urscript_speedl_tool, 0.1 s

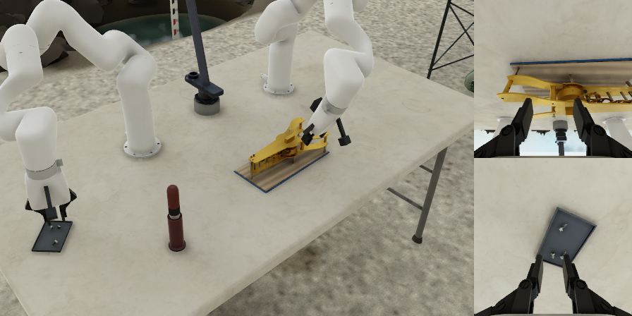R -481 949 994, 0 100 -1, -93 0 -37, 30. L 260 899 1318, -25 92 30, -76 0 -65, 60. Camera 1020, 1 60 80, 100 -2 0

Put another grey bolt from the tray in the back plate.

speedl(in_tool([-0.005, 0.001, 0.017, 0.00, 0.00, 0.00]), a=5) # right
rq_move(192) # right
speedl(in_tool([0.000, 0.000, 0.000, 0.00, 0.00, 0.00]), a=5) # left
rq_move(82) # left
